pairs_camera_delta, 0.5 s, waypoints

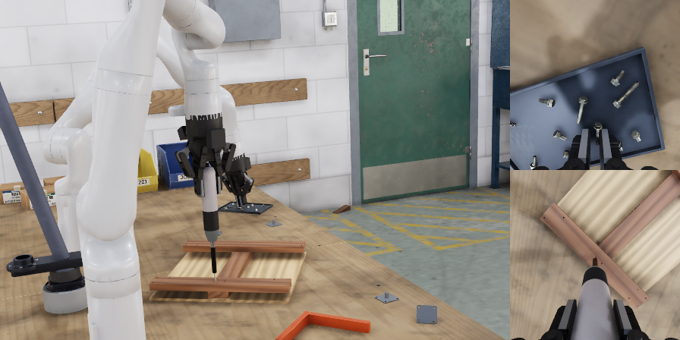R -97 28 1491, 5 98 21, 82 -16 54, 32. L -44 88 2245, 17 93 32, -72 -11 69, 8. Camera 584, -5 -98 -21

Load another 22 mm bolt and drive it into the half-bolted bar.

R: position x=+0 y=-1 z=+0 grip=-10 | L: position x=+0 y=+2 z=-1 rotation rx=-0.1 ry=+0.1 rz=-0.1 grip=-8
